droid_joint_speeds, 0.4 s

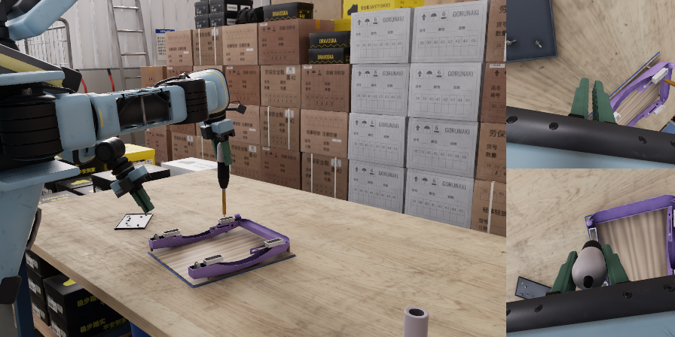R joints 116 0 -92 48 84 -84 57, 657 -21 234, 20 -3 -98, -16 -99 -1, 35. L joints 88 53 -85 109 66 -50 -85, 513 178 78, 32 -40 -86, 50 -70 51, 8. Torso joints 439. Base. Camera -234 -1089 514, 67 71 -22, 72 -69 -2

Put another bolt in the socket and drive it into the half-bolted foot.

[-0.01, 0.00, 0.00, -0.01, 0.00, 0.01, -0.01, 1.00, 0.06, -0.10, 0.02, -0.46, 0.71, -0.44, 0.36, 0.92, 0.002, 0.000, 0.000, 0.000]
